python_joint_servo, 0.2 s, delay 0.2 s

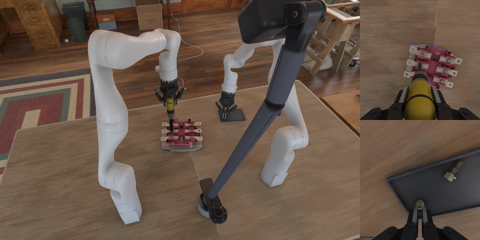R joints -1 49 -3 91 -9 58 -25, 489 -266 31, -30 16 -94, -48 -88 0, 5. L joints 32 20 -6 90 2 70 -39, 412 69 267, 0 0 -100, 0 -100 0, 35. Camera -408 223 989, 68 -17 -71, -25 -97 -1
right.servo_j([-0.010, 0.859, -0.059, 1.580, -0.152, 1.010, -0.435])
right.gripper.move(0.005)
left.servo_j([0.555, 0.349, -0.113, 1.570, 0.043, 1.222, -0.677])
left.gripper.move(0.035)

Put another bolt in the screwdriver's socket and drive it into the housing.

right.gripper.move(0.000)
left.servo_j([0.555, 0.351, -0.114, 1.596, 0.042, 1.190, -0.677])
left.gripper.move(0.000)
